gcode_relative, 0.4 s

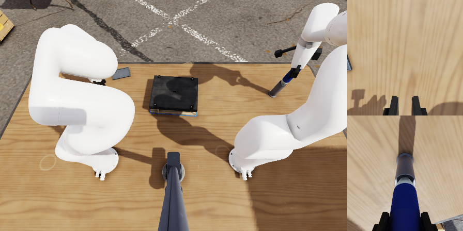R 446 -586 201, -12 -23 -97, 88 -48 0, 36. L 420 364 152, 1 0 -100, -100 -10 -1, 15. Head 0 63. Camera -97 0 788, 45 0 -89, 0 -100 0

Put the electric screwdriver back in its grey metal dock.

T1 G91 G1 X0.2 Y-0.1 Z-5.0 A0.0 B0.0 C0.0 S0.2
